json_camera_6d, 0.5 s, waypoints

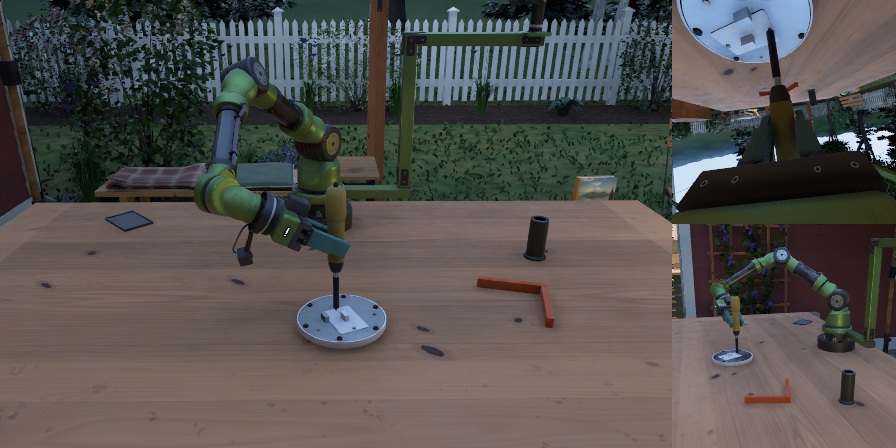R 2 34 941, 85 36 39, -26 -35 90, 31. Camera 539, 0 -92 -38
{"arm": {"position": [0.002, 0.034, 0.941], "rotation": [-0.463, 0.862, 0.206, -0.260, -0.355, 0.898], "gripper": 0.031}}

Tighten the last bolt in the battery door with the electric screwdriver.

{"arm": {"position": [-0.001, 0.038, 0.940], "rotation": [-0.450, 0.865, 0.221, -0.264, -0.365, 0.893], "gripper": 0.000}}
